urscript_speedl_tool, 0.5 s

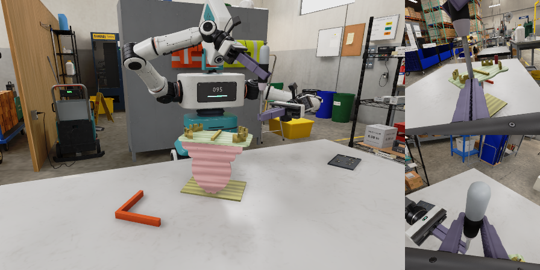R 212 38 888, 73 57 -38, -47 2 -88, 32. L 214 186 899, -80 8 -60, -60 0 80, 2. Base. Camera 409, 0 27 96, 100 0 0

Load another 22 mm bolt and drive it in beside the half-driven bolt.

speedl(in_tool([-0.003, -0.001, 0.002, -0.02, 0.00, 0.00]), a=5) # right
rq_move(255) # right
speedl(in_tool([0.001, 0.000, 0.000, 0.00, 0.00, 0.00]), a=5) # left
rq_move(254) # left
set_base([0.000, 0.000, 0.000])
